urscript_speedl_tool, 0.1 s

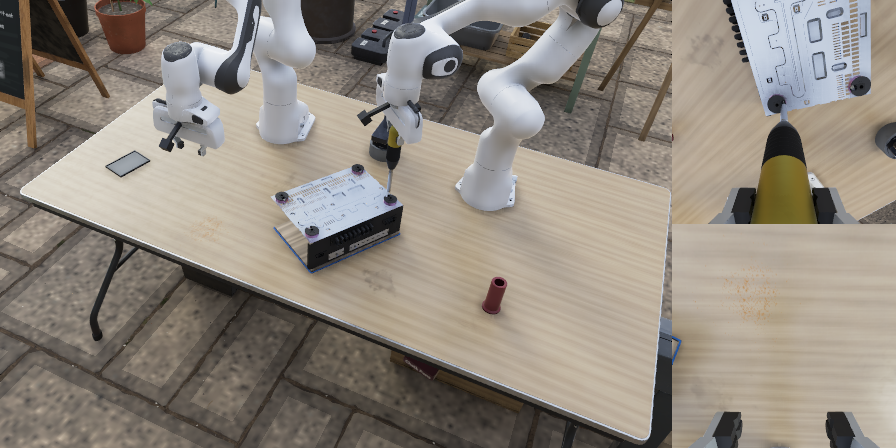R -342 985 1350, 0 100 0, -91 0 42, 56. L 197 892 1314, 0 100 0, -35 0 94, 37. Camera 1215, 3 68 73, 100 -5 0

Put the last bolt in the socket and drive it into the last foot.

speedl(in_tool([0.000, -0.001, 0.000, 0.00, 0.00, 0.00]), a=5) # right
rq_move(77) # right
speedl(in_tool([0.000, -0.007, 0.031, 0.00, 0.00, 0.00]), a=5) # left
rq_move(255) # left
